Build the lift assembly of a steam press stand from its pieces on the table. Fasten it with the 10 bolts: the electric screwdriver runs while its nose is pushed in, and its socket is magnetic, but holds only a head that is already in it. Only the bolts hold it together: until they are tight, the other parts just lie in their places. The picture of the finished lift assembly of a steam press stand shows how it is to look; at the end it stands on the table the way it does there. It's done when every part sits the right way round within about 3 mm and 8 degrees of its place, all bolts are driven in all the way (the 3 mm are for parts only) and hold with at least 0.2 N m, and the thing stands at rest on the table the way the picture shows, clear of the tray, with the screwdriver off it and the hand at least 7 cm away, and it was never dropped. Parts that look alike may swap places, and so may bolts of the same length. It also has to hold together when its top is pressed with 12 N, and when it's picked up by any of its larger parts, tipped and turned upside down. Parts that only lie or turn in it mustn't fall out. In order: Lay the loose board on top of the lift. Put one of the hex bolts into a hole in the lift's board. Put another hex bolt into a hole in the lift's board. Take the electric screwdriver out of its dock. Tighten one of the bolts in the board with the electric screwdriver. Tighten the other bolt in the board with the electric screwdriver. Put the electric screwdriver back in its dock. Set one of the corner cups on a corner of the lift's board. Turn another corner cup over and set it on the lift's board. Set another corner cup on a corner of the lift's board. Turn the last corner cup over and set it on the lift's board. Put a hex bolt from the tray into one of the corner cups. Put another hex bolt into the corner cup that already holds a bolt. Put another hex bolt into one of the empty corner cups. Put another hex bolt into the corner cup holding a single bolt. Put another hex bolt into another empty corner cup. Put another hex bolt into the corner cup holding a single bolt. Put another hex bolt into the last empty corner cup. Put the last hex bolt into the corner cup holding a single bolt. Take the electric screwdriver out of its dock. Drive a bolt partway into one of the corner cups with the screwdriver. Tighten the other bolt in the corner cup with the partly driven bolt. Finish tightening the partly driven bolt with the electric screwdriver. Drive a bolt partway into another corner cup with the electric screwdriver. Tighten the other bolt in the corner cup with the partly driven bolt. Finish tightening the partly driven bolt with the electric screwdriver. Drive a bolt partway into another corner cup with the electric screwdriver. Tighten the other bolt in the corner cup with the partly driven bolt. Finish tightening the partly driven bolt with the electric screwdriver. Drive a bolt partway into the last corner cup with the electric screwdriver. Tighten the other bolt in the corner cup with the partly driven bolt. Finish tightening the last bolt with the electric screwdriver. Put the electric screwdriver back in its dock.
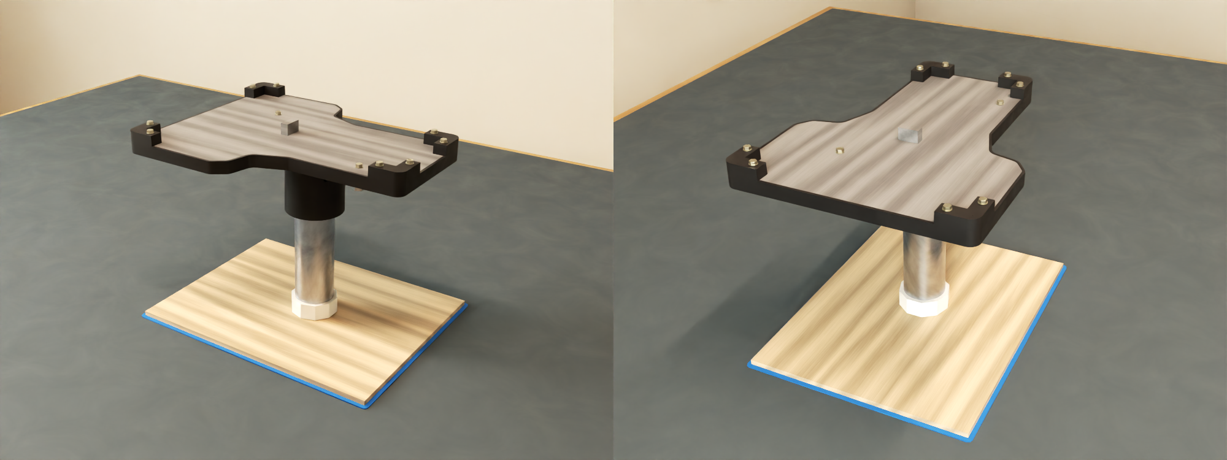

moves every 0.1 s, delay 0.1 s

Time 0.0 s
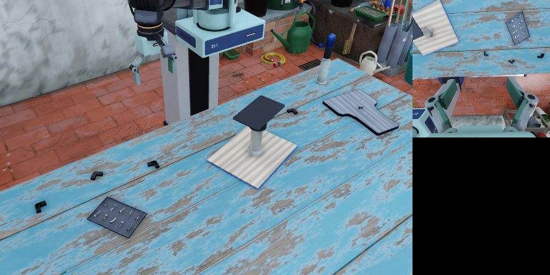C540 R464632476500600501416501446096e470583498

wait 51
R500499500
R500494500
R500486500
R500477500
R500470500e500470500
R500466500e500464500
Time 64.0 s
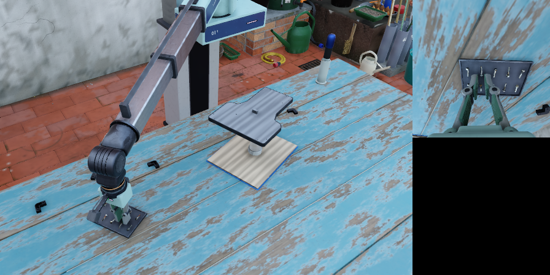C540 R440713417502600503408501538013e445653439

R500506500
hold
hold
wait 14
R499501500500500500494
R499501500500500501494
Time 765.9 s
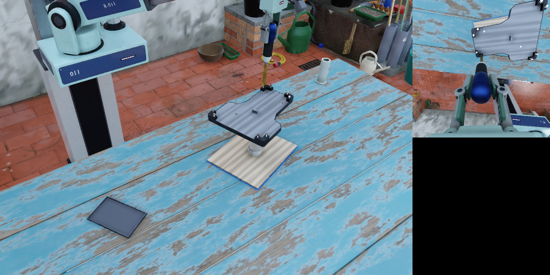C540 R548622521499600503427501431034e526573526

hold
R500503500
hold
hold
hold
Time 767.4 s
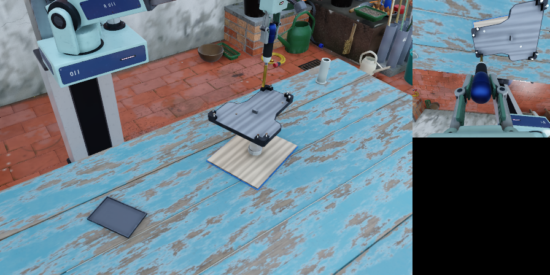C540 R548622521499600503427501431034e526573526

hold
hold
hold
hold
hold
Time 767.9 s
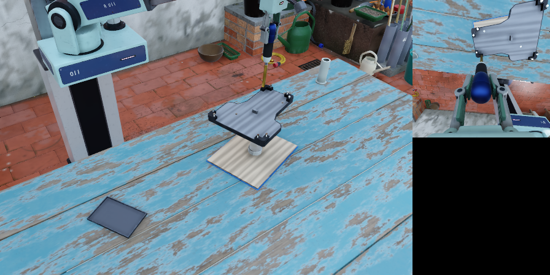C540 R548622521499600503427501431034e526573526

hold
hold
hold
hold
hold
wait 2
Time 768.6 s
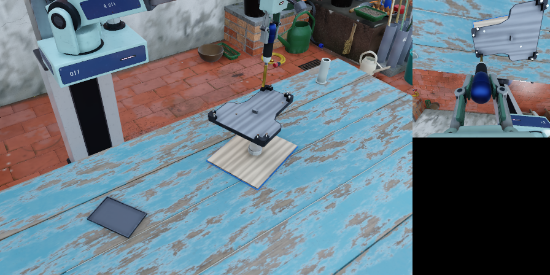C540 R548622521499600503427501431034e526573526

hold
hold
hold
hold
hold
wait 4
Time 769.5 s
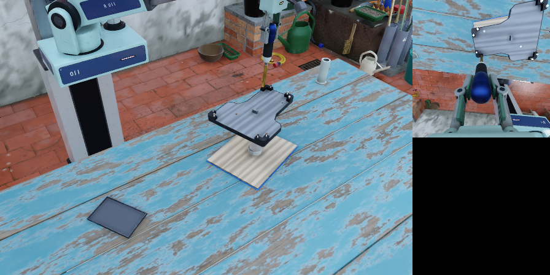C540 R548622521499600503427501431034e526573526

hold
hold
hold
hold
hold
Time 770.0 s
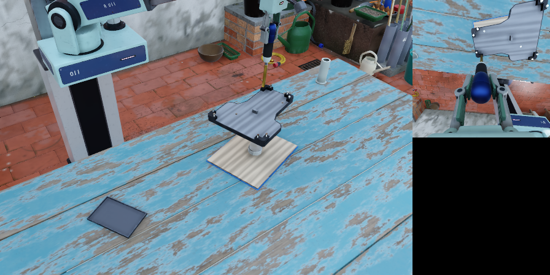C540 R548622521499600503427501431034e526573526

hold
hold
R500503500
hold
hold
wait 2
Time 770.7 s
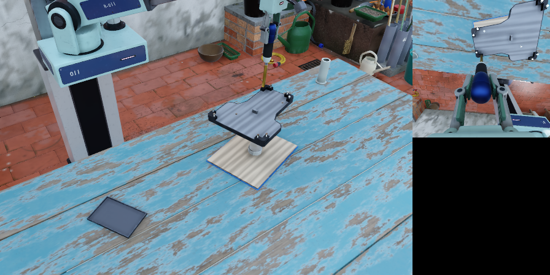C540 R548623521499600503427501431034e526573526

hold
hold
hold
R500502501
hold
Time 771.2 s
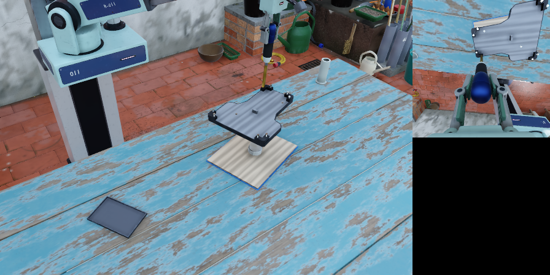C540 R548623521499600503427501431034e526573526

hold
hold
hold
hold
hold
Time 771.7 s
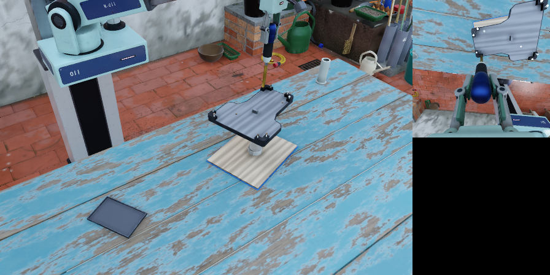C540 R548623521499600502427501431034e526573526

hold
hold
hold
hold
hold
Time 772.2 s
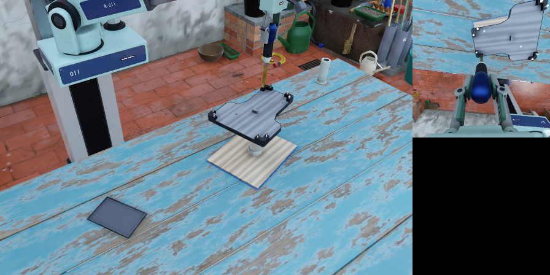C540 R548623521499600502427501431034e526573526

hold
hold
hold
hold
hold
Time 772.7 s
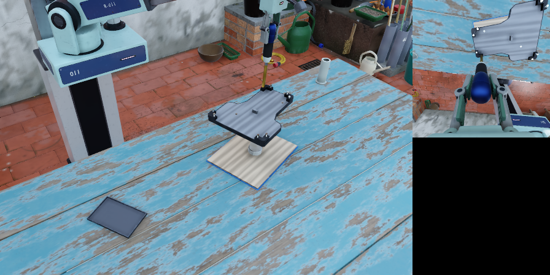C540 R548623521499600502427501431034e526573526

hold
hold
hold
hold
hold
hold
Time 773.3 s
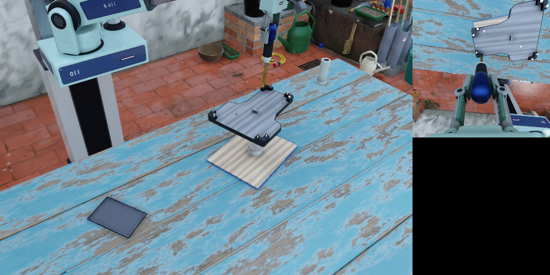C540 R548623521499600502427501431034e526573526

hold
hold
hold
hold
hold
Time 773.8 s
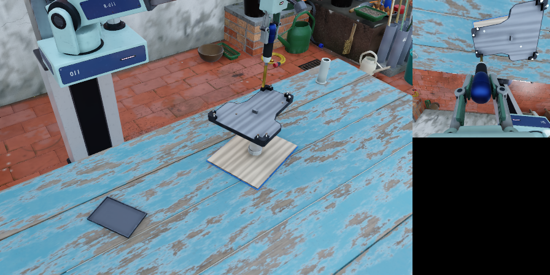C540 R548623521499600502427501431034e526573526

hold
hold
hold
hold
hold
hold
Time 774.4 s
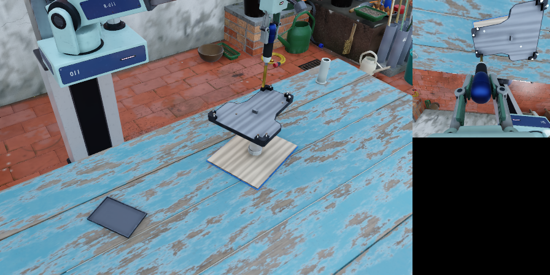C540 R548623521499600502427501431034e526573526

hold
hold
hold
hold
hold
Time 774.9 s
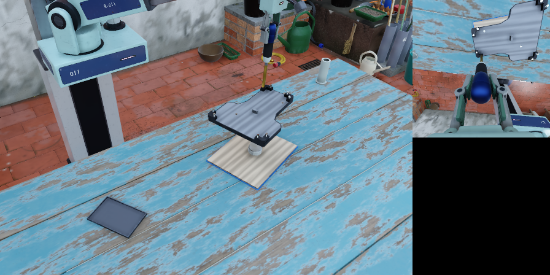C540 R548623521499600502427501431034e526573526

hold
hold
hold
hold
R500503500
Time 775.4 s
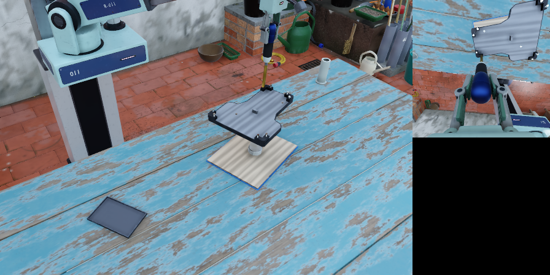C540 R548623521499600502427501431034e526573526

hold
hold
R500503500
hold
R500503501
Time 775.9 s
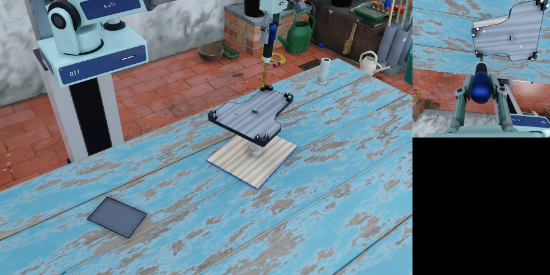C540 R548623521499600502427501431034e526574526

hold
R500503501
R500503500
hold
hold
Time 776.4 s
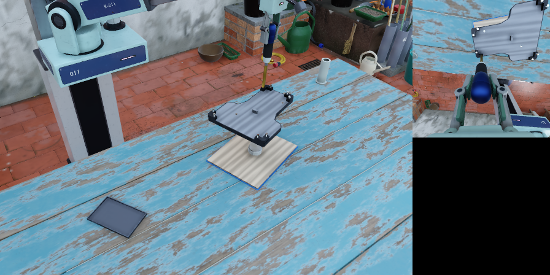C540 R548623521499600502427501431034e526574526

hold
hold
hold
hold
hold
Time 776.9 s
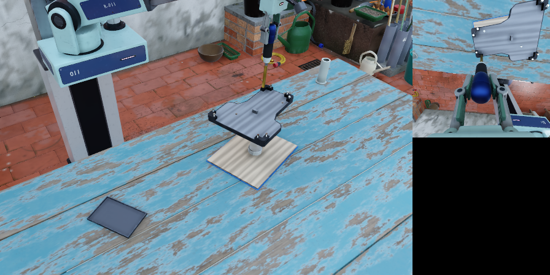C540 R548623521499600502427501431034e526574526

hold
hold
hold
hold
hold
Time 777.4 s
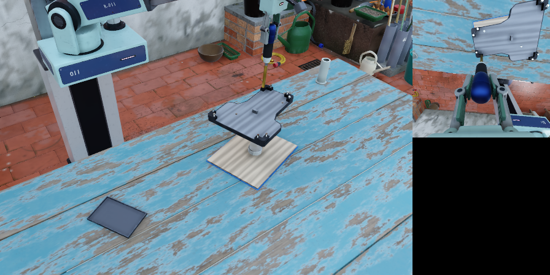C540 R548623521499600502427501431034e526574526

hold
hold
hold
hold
hold
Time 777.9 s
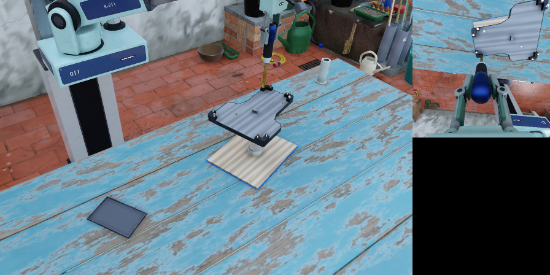C540 R548623521499600502427501431034e526574526

hold
hold
hold
hold
hold
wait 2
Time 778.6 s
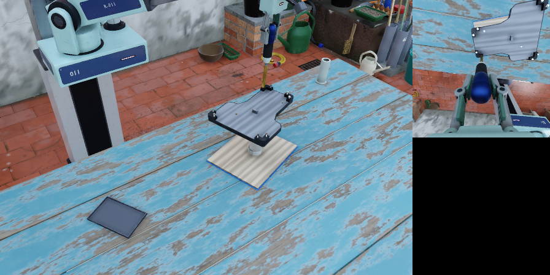C540 R548623521498600502427501431034e526574526

hold
hold
hold
hold
hold
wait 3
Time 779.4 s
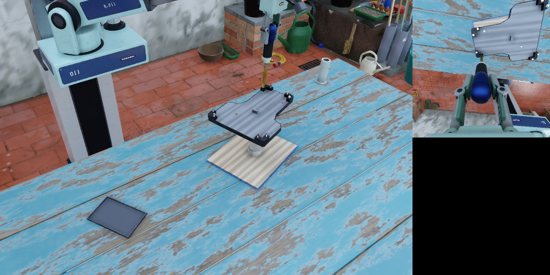C540 R548623521498600502427501431034e526574526

hold
hold
hold
hold
hold
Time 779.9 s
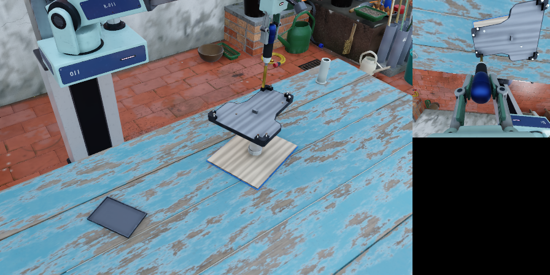C540 R548623521498600502427501431034e526574526

hold
hold
R500500500
R500498500
R500495500
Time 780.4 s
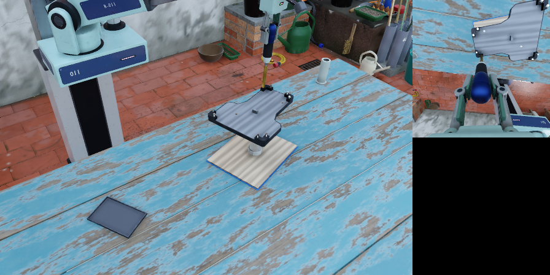C540 R548623521498600503427501431034e526574526

R500493500
R500492500
R500493500
R503494499
R507493499
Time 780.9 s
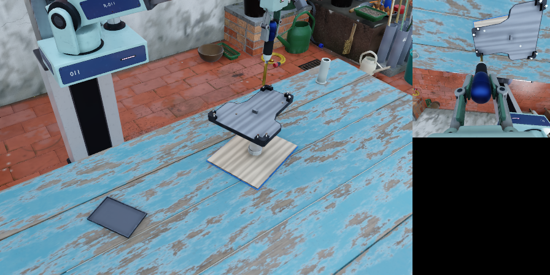C540 R549621521498600503427501431034e526572526

R513493498
R517496497
R517498496
R515499497
R510499498500500499500
